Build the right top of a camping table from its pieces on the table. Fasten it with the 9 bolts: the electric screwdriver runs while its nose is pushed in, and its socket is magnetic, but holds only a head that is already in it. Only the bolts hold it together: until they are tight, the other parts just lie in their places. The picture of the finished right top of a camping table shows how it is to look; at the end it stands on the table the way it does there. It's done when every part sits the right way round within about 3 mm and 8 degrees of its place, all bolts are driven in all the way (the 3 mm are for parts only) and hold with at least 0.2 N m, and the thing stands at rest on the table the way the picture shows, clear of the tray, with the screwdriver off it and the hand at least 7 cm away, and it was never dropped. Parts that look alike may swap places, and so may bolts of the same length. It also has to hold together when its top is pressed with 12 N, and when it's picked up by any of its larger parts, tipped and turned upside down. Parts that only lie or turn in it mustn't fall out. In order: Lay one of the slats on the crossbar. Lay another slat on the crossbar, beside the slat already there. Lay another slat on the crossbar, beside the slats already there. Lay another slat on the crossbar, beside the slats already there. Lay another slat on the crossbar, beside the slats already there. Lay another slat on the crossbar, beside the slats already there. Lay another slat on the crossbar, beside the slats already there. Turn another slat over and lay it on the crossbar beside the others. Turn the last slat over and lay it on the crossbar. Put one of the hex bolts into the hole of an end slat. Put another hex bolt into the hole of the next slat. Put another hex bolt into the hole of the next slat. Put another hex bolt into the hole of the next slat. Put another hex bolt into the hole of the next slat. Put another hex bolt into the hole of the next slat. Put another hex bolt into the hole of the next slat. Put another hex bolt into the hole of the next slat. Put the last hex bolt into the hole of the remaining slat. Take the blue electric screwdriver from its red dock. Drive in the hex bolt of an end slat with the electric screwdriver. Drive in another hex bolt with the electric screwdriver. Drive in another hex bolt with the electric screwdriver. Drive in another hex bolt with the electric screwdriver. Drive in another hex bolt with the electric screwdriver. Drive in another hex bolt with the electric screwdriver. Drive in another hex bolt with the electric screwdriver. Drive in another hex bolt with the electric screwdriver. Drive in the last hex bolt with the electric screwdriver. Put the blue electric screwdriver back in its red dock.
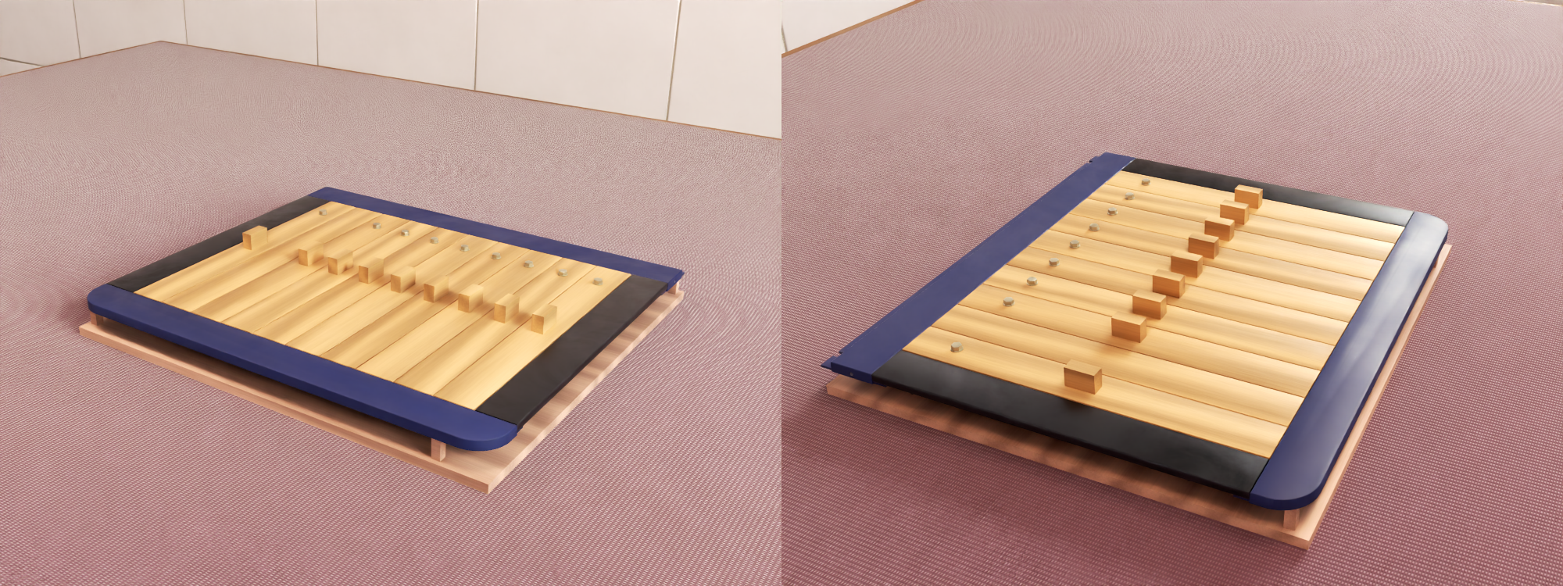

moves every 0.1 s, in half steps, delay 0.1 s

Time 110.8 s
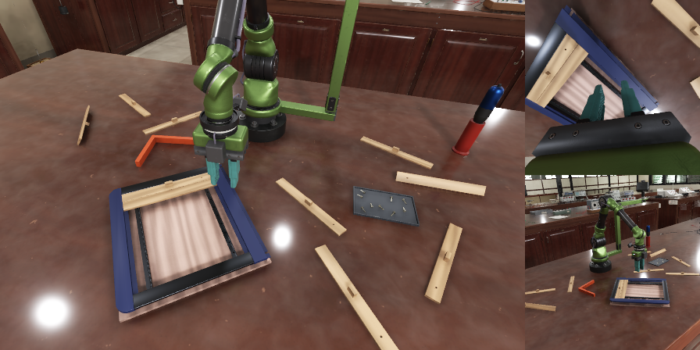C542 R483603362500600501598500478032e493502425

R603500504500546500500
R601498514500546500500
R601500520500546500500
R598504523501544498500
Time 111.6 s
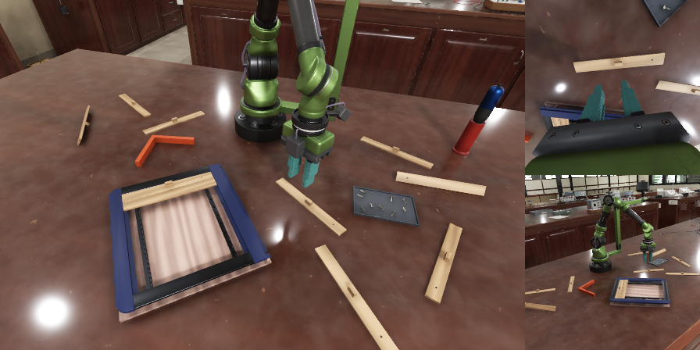C542 R524606368499600501566501424032e506501427

R516534504499508497500
R503520499
R498506499500500500500
hold
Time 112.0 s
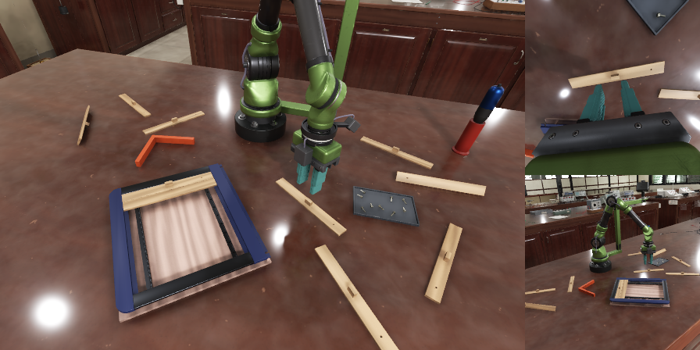C542 R528612369500600500561500421032e509502423

hold
hold
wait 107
R503514499
R505532498
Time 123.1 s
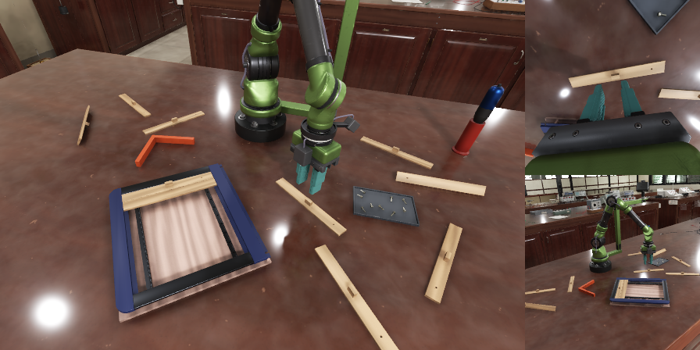C542 R528612369500600500561500421032e509502423

R507544498
R506550500
R504546500
R503536499
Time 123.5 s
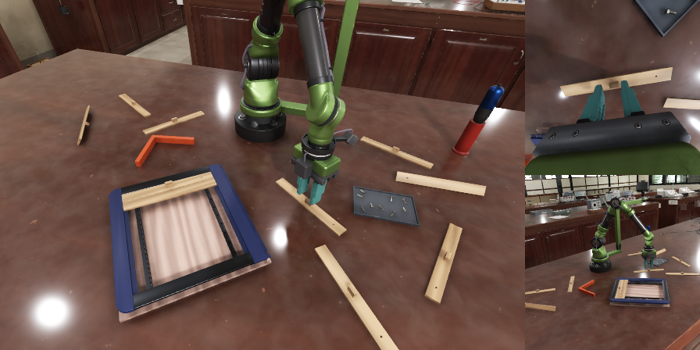C542 R529622369500600501561501421032e511505418

R501520498
hold
hold
R500500500500500500468
hold
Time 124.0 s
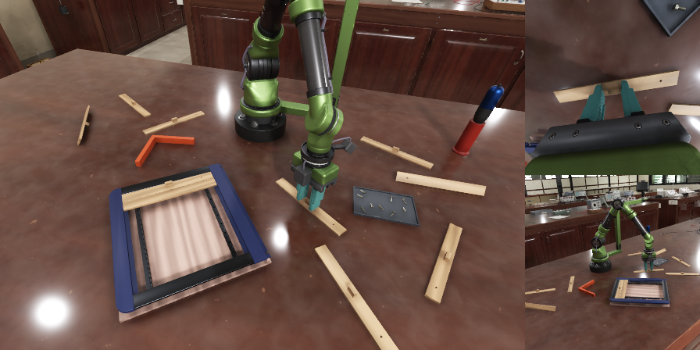C542 R529625369500600501561501421032e512508414

hold
hold
hold
hold
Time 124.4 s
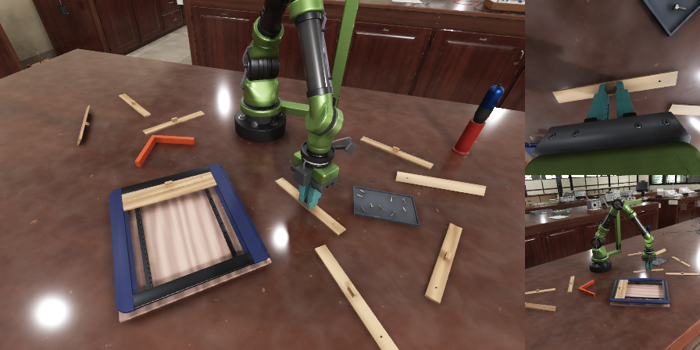C542 R529625369500600501561501421017e512508414

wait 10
R502490501
R502472501
R498450499500498500500
R488430498500494500500
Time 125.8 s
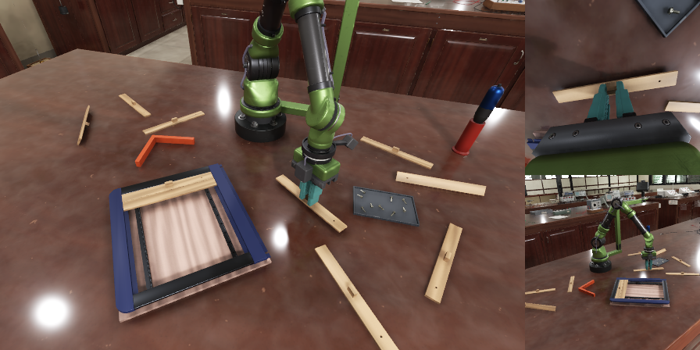C542 R529621369500600500561500421017e511506416

R467426496500484500500
R440436495500472500500
R419454496502462501500
R407470498502456501500
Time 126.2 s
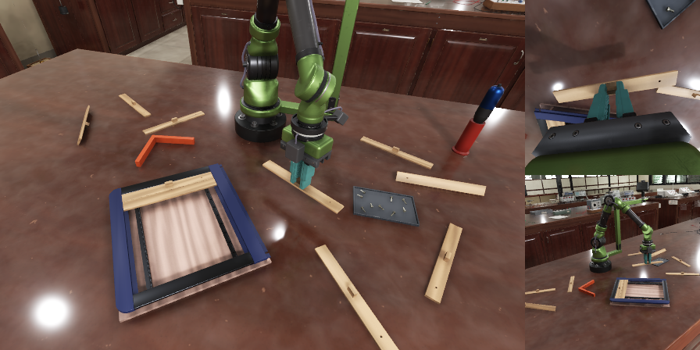C542 R520607368500600500572500431017e506501425

R401482496502452501500
R400490495500452500500
R400494495500452500500
R397498496499450502500
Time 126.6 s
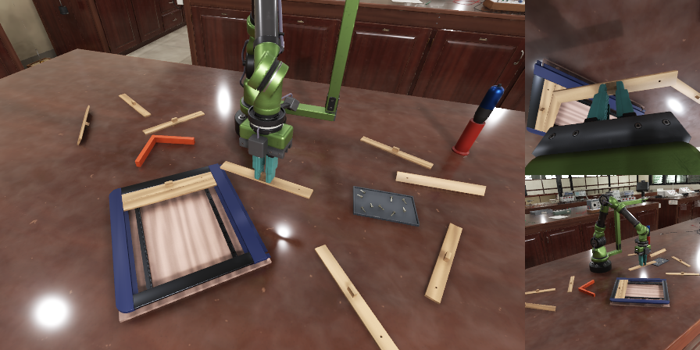C542 R500603367501600501591500459017e499500429

R397500496499450502500
R399498497501452503500
R399500497502452501500
R397504496500450500500
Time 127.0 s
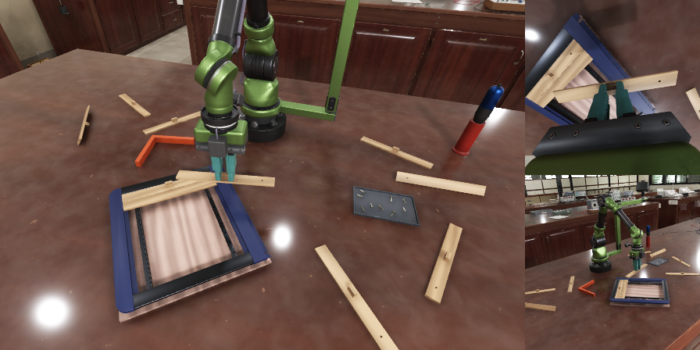C542 R478603366500600501600500494017e493500428

R400510495500452500500
R403518492499452502500
R415534494499458502500
R435550497499468502500
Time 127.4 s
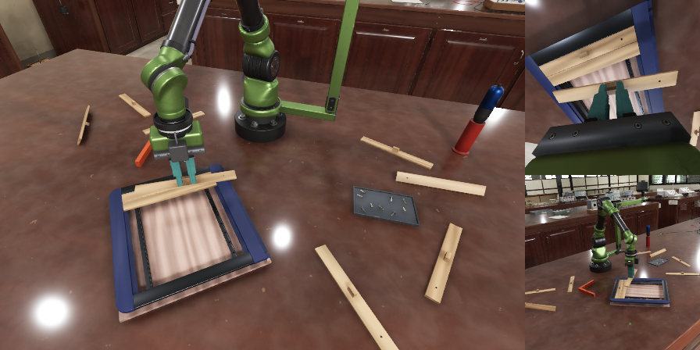C542 R457606365500600501596500529017e484504424

R460554500499478502500
R481548499
R496532500
hold
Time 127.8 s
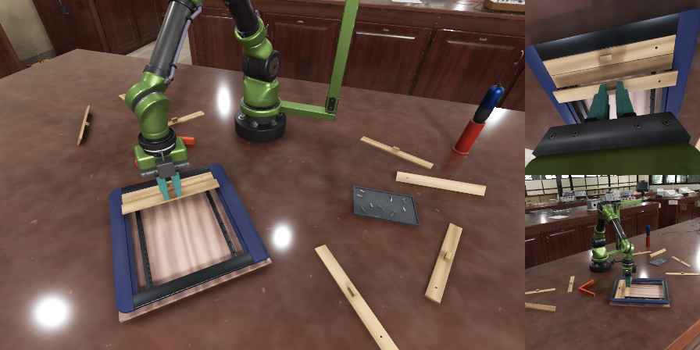C542 R450617365499600501591500541017e477509418

hold
R500500500
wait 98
R503502499501500498500
R503506497500500496500
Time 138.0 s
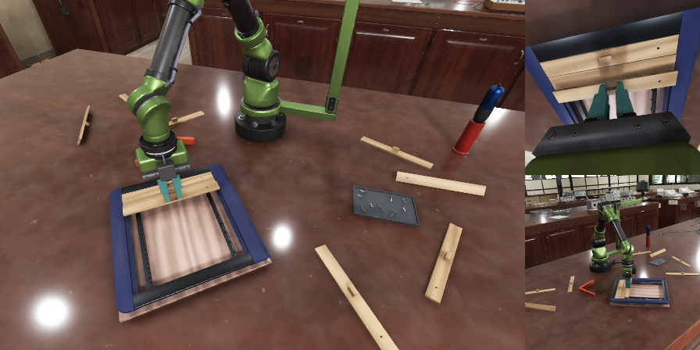C542 R450617365499600501591500541017e477509417

R503508499
R500506500501500496500
R498502499
hold
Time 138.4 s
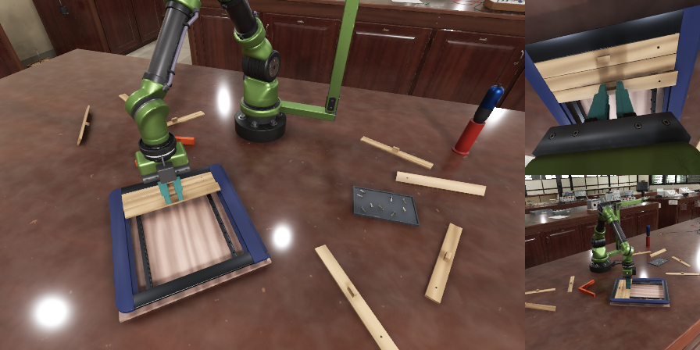C542 R450619365502600501591497541017e475510416

R498500499
R496502499
R496502499499500502500
R498504499499500504500
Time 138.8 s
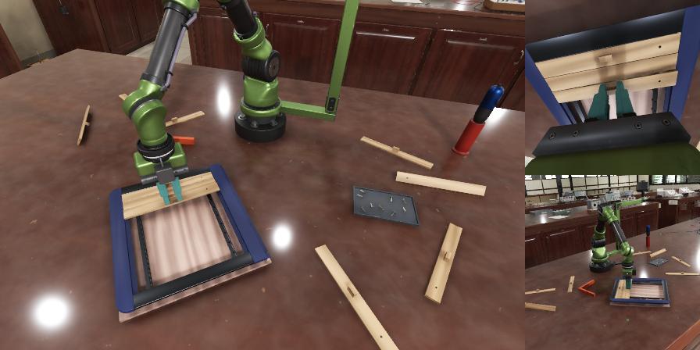C542 R450619364503600502591497541017e475511416

R498504499499500504500
R498504499499500504500
R499504502
R499504502
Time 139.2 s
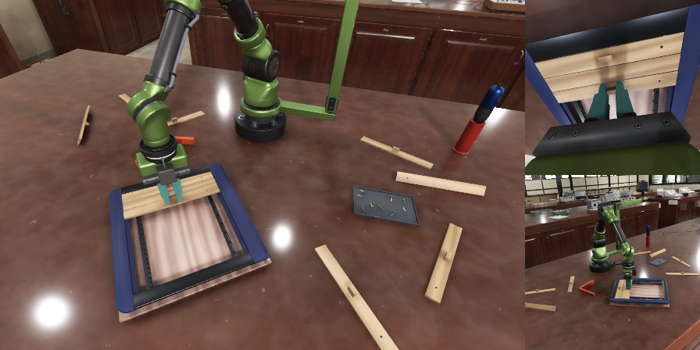C542 R450620364500600501591500541017e476510416

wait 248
R500502500500500500515
R500502500500500500510
hold
hold
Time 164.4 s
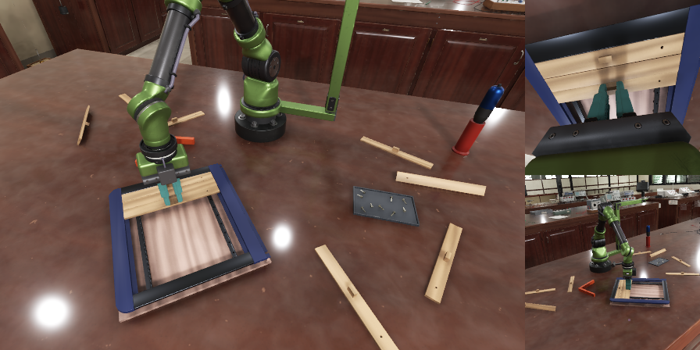C542 R450620364500600500591500541017e476510416

hold
hold
R500498500
R500482500
